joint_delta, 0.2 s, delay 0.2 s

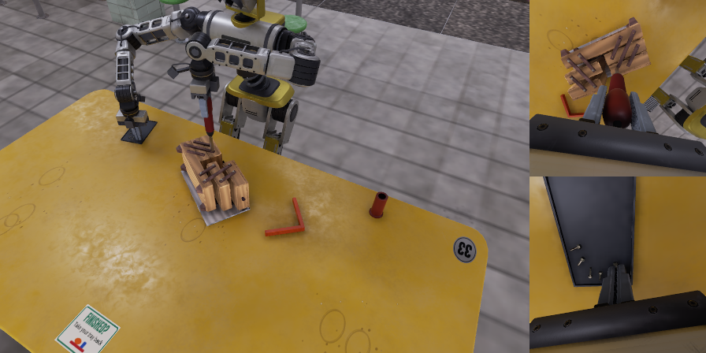R joints 47 69 -70 107 -111 75 -166, 375 -337 17, 0 0 -100, -41 91 0, 2. L joints 109 27 -88 99 -71 96 3, 409 68 318, 1 -1 -100, -94 -34 -1, 34. Torso joints 397. Base. Camera 1148 668 1008, -60 -32 -73, -47 88 0

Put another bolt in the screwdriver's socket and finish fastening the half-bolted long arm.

R534498530505593571531499 L502501503499503502499466 B500500500
